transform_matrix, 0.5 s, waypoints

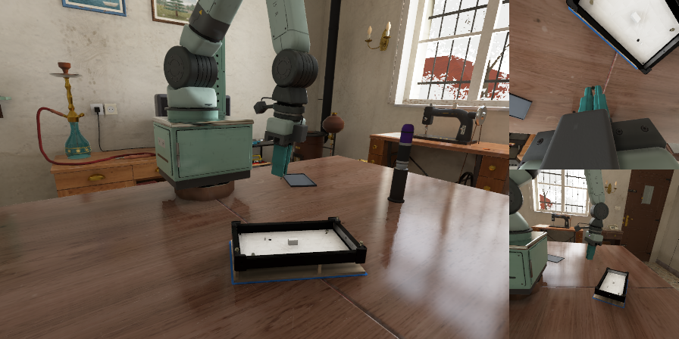R 318 59 141, -12 -4 -99, 37 -93 -1, 6. Camera 793 -322 307, -81 53 -27, 54 84 2
matrix: 0.922 0.368 -0.118 0.318 0.367 -0.930 -0.037 0.059 -0.124 -0.009 -0.992 0.141; gripper: 0.006

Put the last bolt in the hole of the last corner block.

matrix: 0.542 0.838 0.064 0.347 0.832 -0.546 0.101 -0.021 0.120 -0.001 -0.993 0.127; gripper: 0.003
